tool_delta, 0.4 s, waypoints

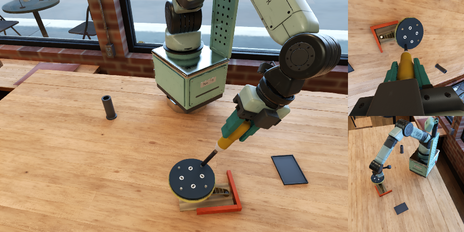R 128 389 367, -40 91 10, -91 -40 -9, 35. Camera 667, -3 67 74, 100 4 0

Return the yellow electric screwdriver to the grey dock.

R434630531513498513465
